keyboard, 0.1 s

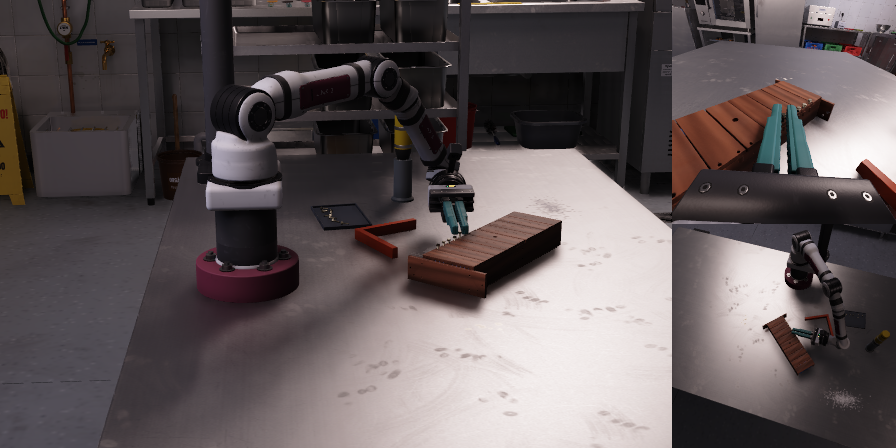R 211 557 1732, 3 16 -99, -100 0 -3, 6. Camera 621, 0 30 95, 100 1 0

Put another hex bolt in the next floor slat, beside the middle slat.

> x6
